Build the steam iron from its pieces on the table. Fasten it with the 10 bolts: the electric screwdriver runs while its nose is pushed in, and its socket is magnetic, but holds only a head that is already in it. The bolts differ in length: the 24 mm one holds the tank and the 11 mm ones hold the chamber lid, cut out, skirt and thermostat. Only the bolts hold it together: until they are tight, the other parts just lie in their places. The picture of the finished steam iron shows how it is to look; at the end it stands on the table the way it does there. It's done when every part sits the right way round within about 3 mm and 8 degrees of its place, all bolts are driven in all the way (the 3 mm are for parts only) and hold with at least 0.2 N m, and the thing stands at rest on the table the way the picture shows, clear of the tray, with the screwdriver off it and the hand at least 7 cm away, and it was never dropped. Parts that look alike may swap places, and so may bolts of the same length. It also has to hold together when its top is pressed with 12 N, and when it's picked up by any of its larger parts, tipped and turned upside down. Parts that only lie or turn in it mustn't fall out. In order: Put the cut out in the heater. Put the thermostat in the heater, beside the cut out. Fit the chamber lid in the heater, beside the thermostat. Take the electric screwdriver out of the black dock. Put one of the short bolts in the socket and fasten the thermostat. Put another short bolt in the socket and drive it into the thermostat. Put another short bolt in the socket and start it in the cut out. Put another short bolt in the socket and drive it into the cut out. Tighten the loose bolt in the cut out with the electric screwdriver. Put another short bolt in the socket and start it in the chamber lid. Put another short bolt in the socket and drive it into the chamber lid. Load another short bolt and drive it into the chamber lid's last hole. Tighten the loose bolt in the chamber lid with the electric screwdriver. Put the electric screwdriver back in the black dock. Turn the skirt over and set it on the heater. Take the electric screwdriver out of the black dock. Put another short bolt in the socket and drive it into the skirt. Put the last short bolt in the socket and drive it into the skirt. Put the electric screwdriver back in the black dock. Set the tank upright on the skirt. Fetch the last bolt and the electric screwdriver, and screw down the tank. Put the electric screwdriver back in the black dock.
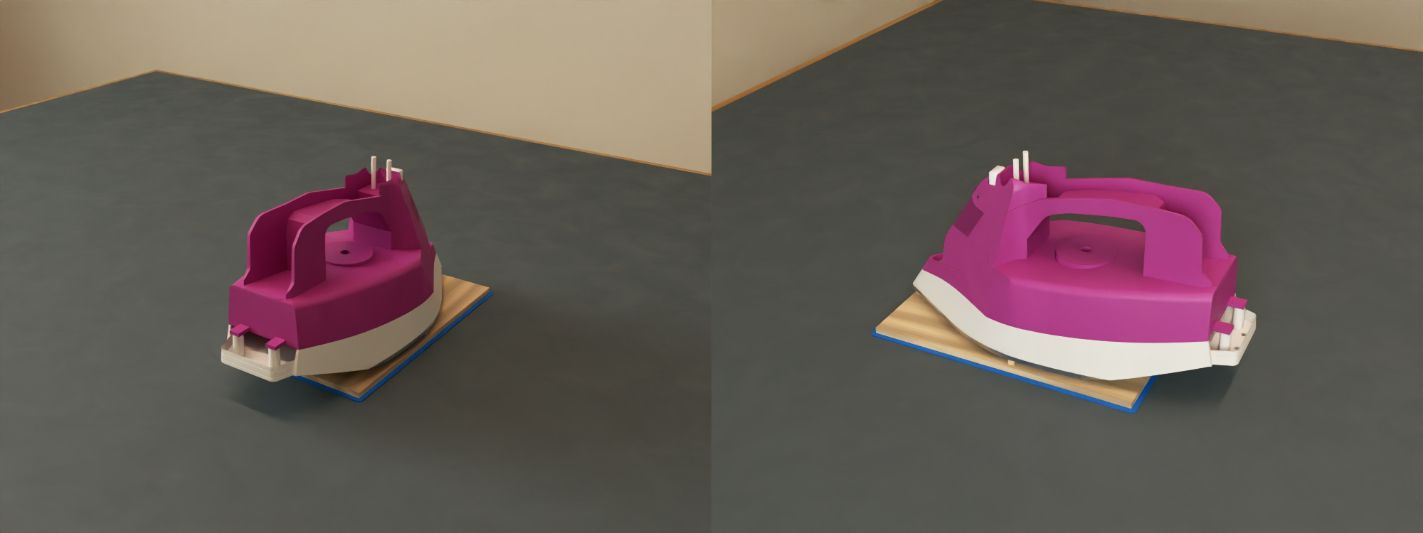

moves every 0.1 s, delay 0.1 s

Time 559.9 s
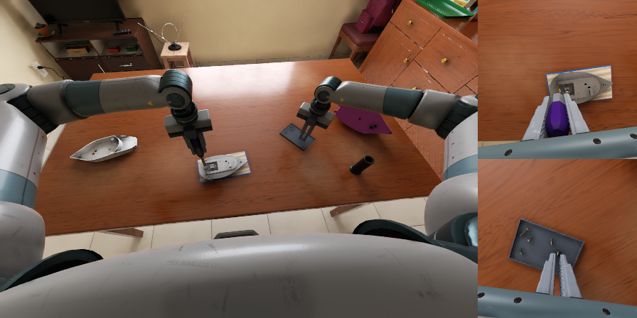C560 R578663371499600499583500444009e636571313 L465634336500600500598500522029e382567317

hold
hold
hold
hold
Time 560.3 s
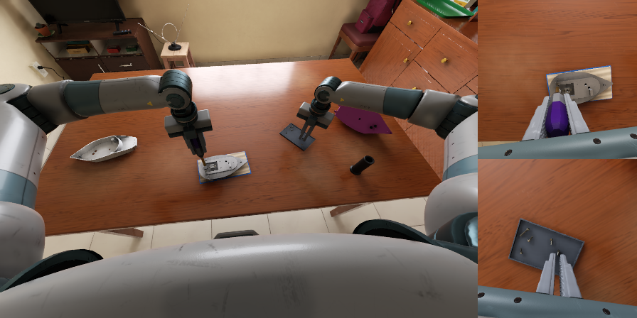C560 R578663371499600499583500444009e636571313 L465634336500600500598500522029e382567317

hold
hold
hold
hold
hold
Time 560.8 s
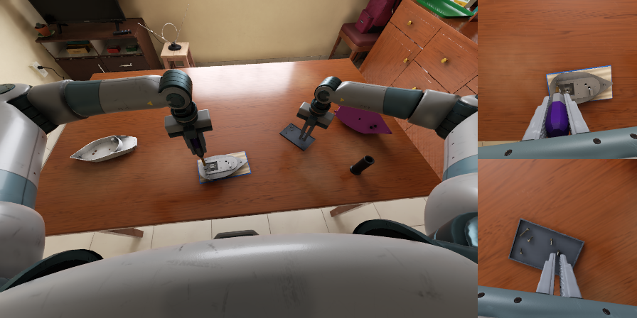C560 R578663371499600499583500444009e636571313 L465634336500600500598500522029e382567317

hold
hold
hold
hold
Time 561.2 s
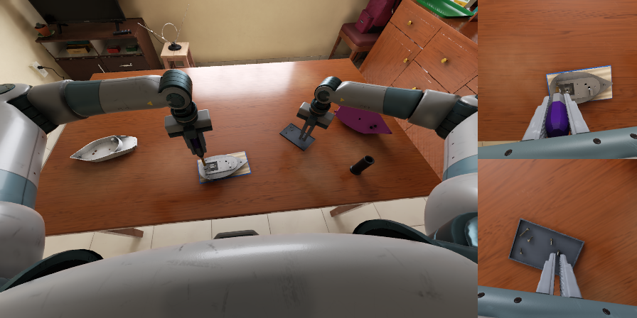C560 R578663371499600499583500444009e636571313 L465634336500600500598500522029e382567317

hold
hold
hold
hold
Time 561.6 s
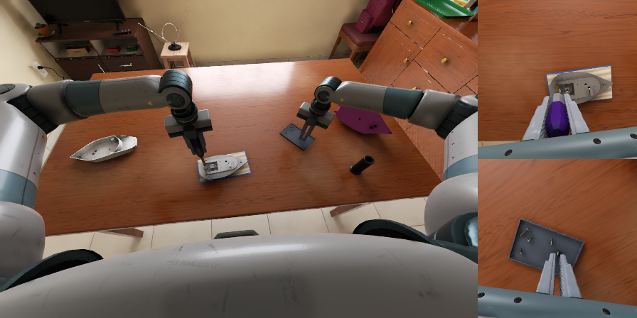C560 R578663371499600499583500444009e636571313 L465634336500600500598500522029e382567317

hold
hold
hold
hold
hold
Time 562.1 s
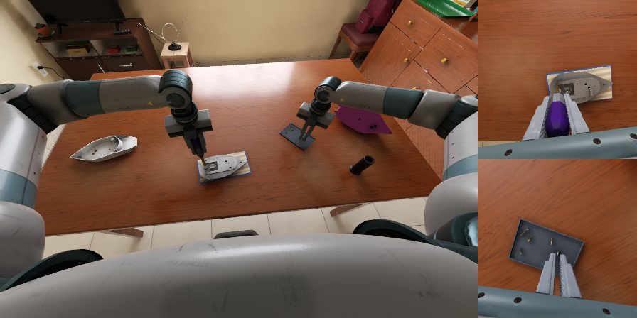C560 R578663371499600499583500444009e636571313 L465634336500600500598500522029e382567317

hold
hold
hold
hold
